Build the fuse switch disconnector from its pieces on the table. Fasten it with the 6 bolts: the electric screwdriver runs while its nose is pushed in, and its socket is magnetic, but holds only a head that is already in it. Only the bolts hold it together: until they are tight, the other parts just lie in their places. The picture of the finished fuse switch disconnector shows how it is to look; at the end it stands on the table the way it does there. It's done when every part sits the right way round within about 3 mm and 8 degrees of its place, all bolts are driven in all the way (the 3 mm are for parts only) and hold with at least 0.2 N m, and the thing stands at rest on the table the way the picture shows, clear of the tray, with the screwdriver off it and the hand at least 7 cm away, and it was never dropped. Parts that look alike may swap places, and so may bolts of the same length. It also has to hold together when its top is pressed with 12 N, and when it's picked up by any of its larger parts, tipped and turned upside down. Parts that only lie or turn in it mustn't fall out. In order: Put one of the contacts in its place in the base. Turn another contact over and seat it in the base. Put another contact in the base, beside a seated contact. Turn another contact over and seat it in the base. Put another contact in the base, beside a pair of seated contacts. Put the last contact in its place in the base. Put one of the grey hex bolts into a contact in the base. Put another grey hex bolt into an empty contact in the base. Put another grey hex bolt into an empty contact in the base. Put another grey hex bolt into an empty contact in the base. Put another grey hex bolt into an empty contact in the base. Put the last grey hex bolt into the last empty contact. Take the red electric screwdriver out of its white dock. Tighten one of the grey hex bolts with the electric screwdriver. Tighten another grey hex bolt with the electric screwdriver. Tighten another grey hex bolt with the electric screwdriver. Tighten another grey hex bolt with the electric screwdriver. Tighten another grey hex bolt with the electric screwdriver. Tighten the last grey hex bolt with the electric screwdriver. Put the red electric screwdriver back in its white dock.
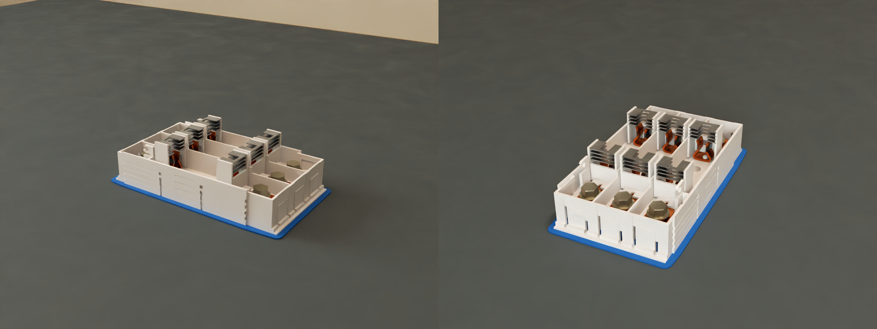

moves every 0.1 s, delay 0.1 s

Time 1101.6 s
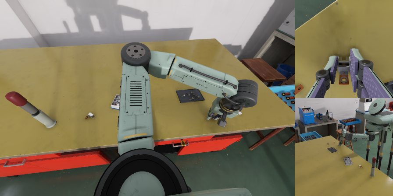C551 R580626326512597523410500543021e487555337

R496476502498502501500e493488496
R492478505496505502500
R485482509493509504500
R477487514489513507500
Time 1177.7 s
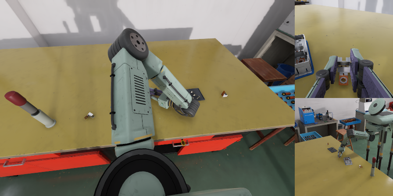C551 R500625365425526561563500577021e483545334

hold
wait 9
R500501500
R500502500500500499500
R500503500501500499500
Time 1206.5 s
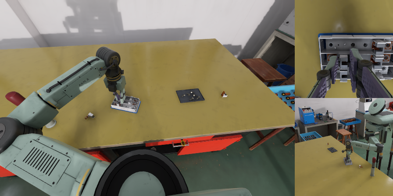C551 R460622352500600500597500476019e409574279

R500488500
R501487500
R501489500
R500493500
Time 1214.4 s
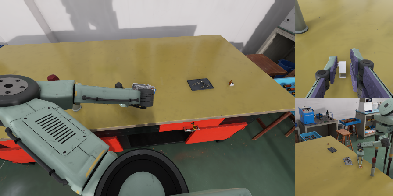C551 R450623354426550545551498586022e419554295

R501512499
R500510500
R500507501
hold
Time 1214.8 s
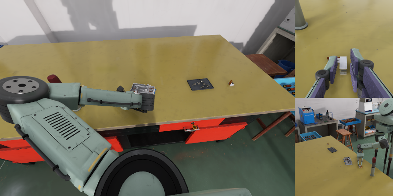C551 R450627354426549546551497586022e420557298

R501502500
R500501500499500500478
hold
R500500500500500500500
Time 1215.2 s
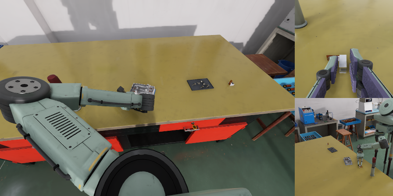C551 R450628354426549545551498586012e420557298

hold
hold
hold
hold
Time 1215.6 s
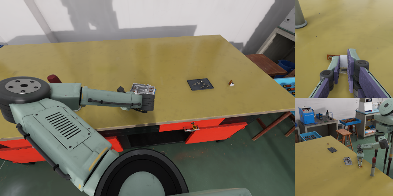C551 R450628354426549545551498586012e420557298

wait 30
R500498500
R500494500
R500489500
R500484500499500499500
R500482500498498496500
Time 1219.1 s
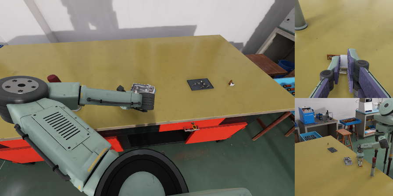C551 R450625354426549545551498586012e420555296

R501481501496495493500e498489489
R503485503495492489500
R504490505493490484500e500489492
R503494505492488481500e499489491
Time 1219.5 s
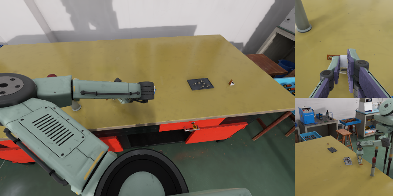C551 R451617355429561536544497590012e419550292

R504496504492488479500
R504498504493488478500
R504498504494487478500
R503499504495487478500e492513492
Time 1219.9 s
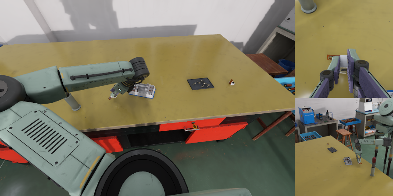C551 R453615356446582517527497596012e416552289

R503499504496487477500e493502489
R502499504497488477500e493500487
R502498503498488477500
R503500503499487477500
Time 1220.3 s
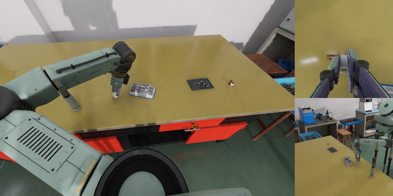C551 R454616358473596504508498600012e413556284

R502500502500487477500
R503500502501488477500e490525482
R502500501502488477500
R502500502503488478500
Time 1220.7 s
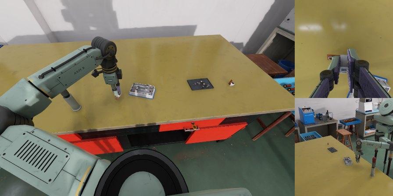C551 R455614359505600502489498599012e409565277

R502500502504487477500
R503502501504488478500e493540478
R503504501505489480500
R502509500504492485500
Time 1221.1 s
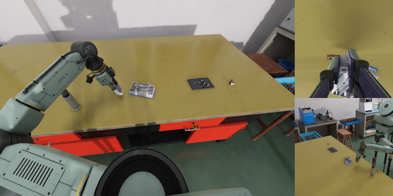C551 R456613360532594510473499596012e406575271

R502513500504494489500
R502519500502496493500
R500520500501498497500
R499517500
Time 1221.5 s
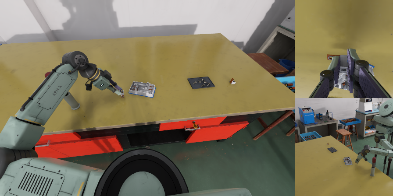C551 R457618360546587518464500593012e406588264

R499512500
R500507500
Re502498498
hold
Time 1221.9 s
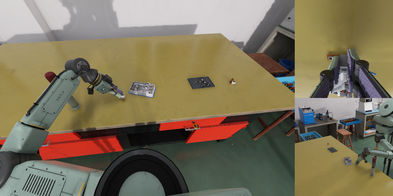C551 R456623360546587518464500593012e406590263

hold
hold
hold
hold
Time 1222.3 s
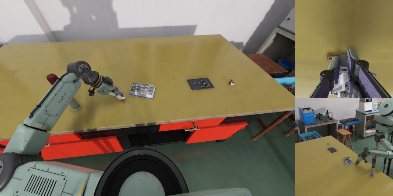C551 R456625360546587518464499593012e406591263

hold
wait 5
R500501500
R500502500
R500503500
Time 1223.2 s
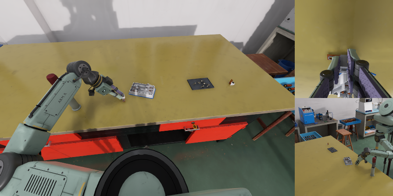C551 R456625360546587518464500593012e406592263

R500504500
R499503500499500500500
R500502500
R500502500
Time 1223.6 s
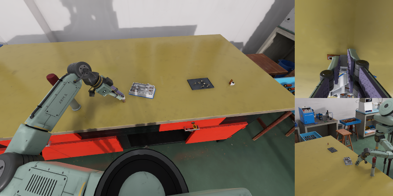C551 R456627360546587518464500593012e406592263

R501502500
R500500500
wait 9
R500500500500500500514
R500500500500500500510
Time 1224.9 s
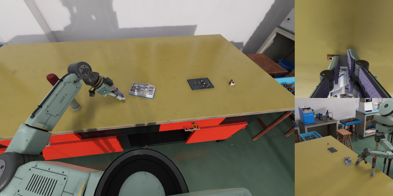C551 R456627360546587518464500593012e406592263

hold
hold
hold
R500497500
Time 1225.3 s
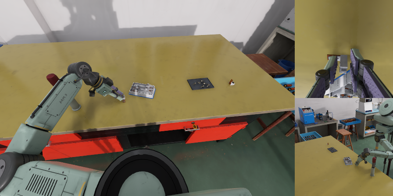C551 R456627360546587518464500593022e406592263

R500493500
R500487500500500501500
R501483500
R502481500499500503500
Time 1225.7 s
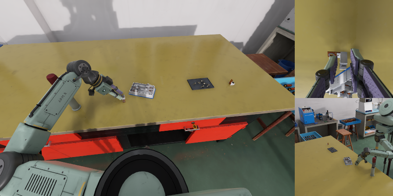C551 R456624360546587518464500593022e406591263

R503481500498501506500
R505485502496502511500
R506490503494502515500e502465523
R507496503493502518500
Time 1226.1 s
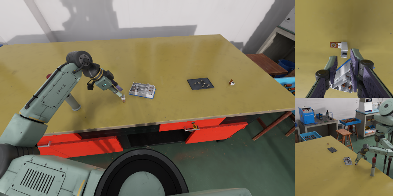C551 R458616360536592514465500594022e406579271

R507498503493502520500
R507499503494503519500
R506499502495502517500e511471526
R504500501496502512500
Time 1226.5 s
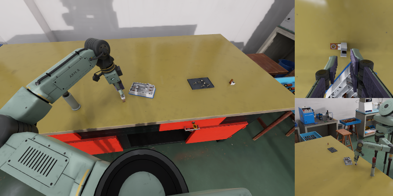C551 R461615361510599504469499595022e410566282

R503500501497501508500
hold
hold
hold
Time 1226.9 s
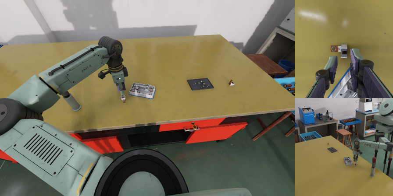C551 R462616361500600500470500595022e412564286

hold
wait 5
R500499500500500501500
hold
R500500500
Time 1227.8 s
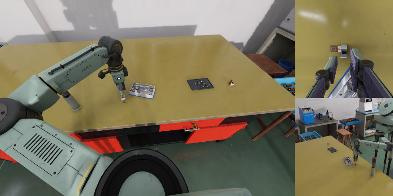C551 R462616361500600501470499595022e412563286

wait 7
R500502500
R500505499500501500500
R500509499
R501512500500501500500
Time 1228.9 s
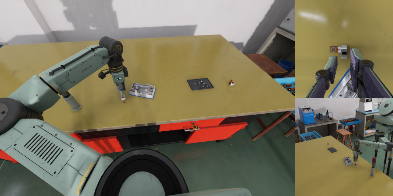C551 R462617361500600501470499595022e412564286

R501514500500501500500
R501516501
R500514501500501500500
R500510500e500502500
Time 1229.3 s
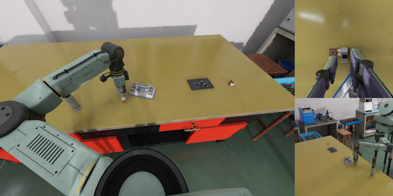C551 R462623361500600500472499596022e412568286

R500506500
R500504500
R500502501
hold
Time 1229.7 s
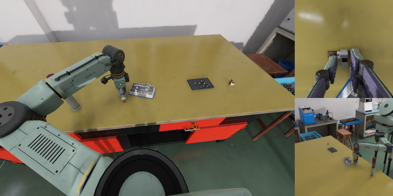C551 R462626361500600500472500596022e412568286

R499500500500500500478
R500500500
hold
hold
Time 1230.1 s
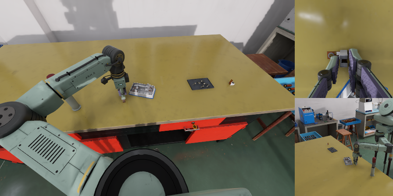C551 R462626362500600500472500596012e412568286

hold
hold
hold
hold
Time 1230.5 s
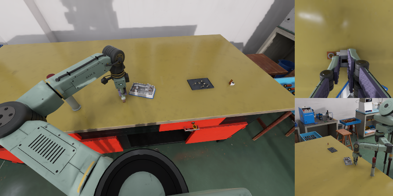C551 R462626362500600500472500596012e412568286

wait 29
R500497500
R499493500
R499487500
R499482500
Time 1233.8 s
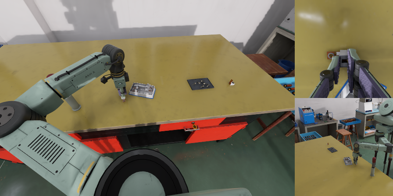C551 R462623362500600501472499596012e412567286

R501478499500499500500
R503476500500497500500e503486501
R509478502500492500500
R516482504500486500500
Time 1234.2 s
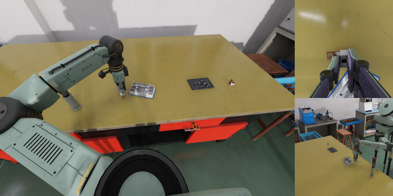C551 R463613362500600501467499594012e413561287

R526488506500477500500
R534494507501470500500e513486521
R541498509501465500500
R543499509501462500500e520485527
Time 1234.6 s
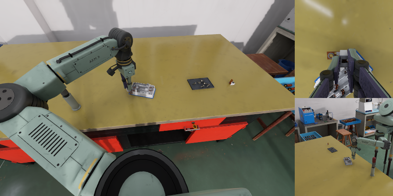C551 R476610364499600501434498575012e418557295

R540501509501463500500
R536502509501466500500
R531505507500472500500e518493521
R523507505500479500500
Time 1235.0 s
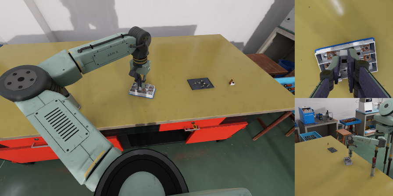C551 R491611368498600501407498536012e427552305

R514508504501487500500
R506508502501494500500
R501505501500498500500
R500502500
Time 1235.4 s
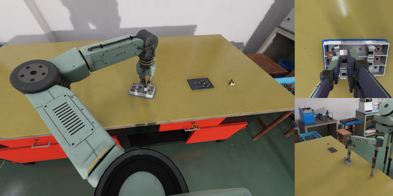C551 R495614369498600501403497525012e429553308

hold
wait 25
R499500499
R499501499
R499502499
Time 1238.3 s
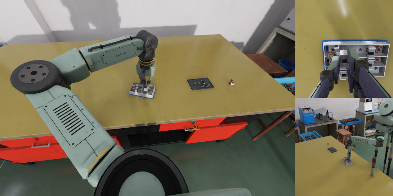C551 R495614368498600501403497524012e429553308

R499504500
R499505500
R499506499
R500506499
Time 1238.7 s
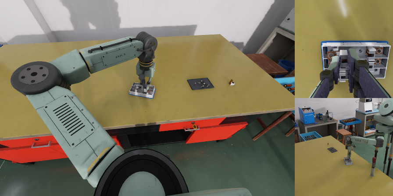C551 R494616368498600501403498524012e428554308

R501505500
R501504501
R500503501
R499502500
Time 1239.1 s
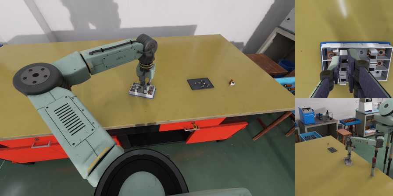C551 R495618368498600501403497524012e428555308

R499502500
R500503500
R501504500
R501504500
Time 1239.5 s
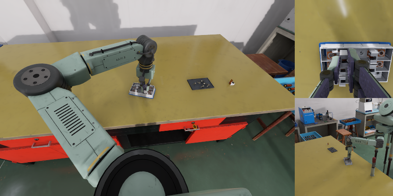C551 R495619368498600501403497524012e428556308

R500503500
R500502501
hold
R501501500
